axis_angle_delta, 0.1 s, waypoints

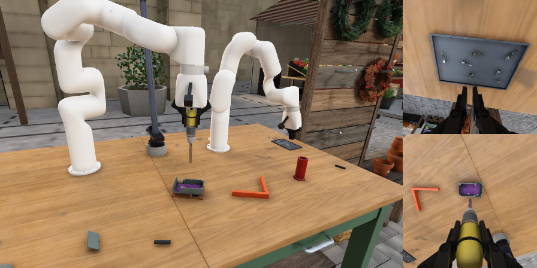R 382 38 277, -1 0 -100, -45 -89 0, 31. L 155 768 56, 7 16 -98, -99 -12 -9, 9. Camera 1054 -230 480, -86 39 -33, 41 91 3

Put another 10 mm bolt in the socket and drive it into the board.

right position: 0.0 0.0 0.0; gripper: 0.0
left position: 0.0 -0.2 -0.4; rotation: 0.57 -0.73 0.38 2.4; gripper: 1.0
